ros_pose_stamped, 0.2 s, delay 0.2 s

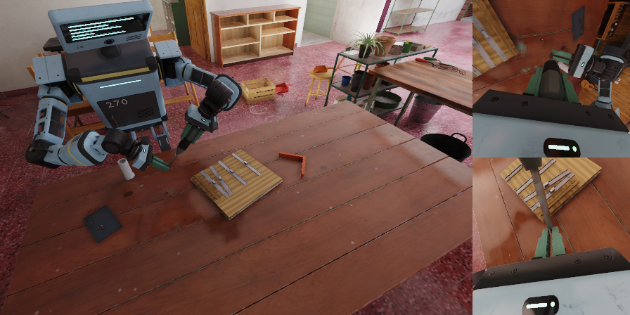R 524 76 138, 17 66 -73, 97 -25 0, 6. L 556 188 269, -15 -60 -79, -20 -76 62, 34. Base. Camera 1260 88 766, -70 29 -66, 40 91 -3
right_pose: {position: {x: 0.5242, y: 0.0760, z: 0.1381}, orientation: {x: -0.735, y: -0.568, z: -0.293, w: 0.225}}
right_gripper: {position: 0.0063}
left_pose: {position: {x: 0.5561, y: 0.1881, z: 0.2686}, orientation: {x: 0.938, y: -0.120, z: -0.040, w: 0.324}}
left_gripper: {position: 0.0336}
base: {forward: 0.0000, left: 0.0000, turn_left: 0.000}

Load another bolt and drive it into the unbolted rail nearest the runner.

right_pose: {position: {x: 0.5238, y: 0.0751, z: 0.1371}, orientation: {x: -0.735, y: -0.568, z: -0.294, w: 0.225}}
right_gripper: {position: 0.0163}
left_pose: {position: {x: 0.5550, y: 0.1867, z: 0.2698}, orientation: {x: 0.938, y: -0.120, z: -0.039, w: 0.324}}
left_gripper: {position: 0.0000}
base: {forward: 0.0001, left: 0.0002, turn_left: 0.000}
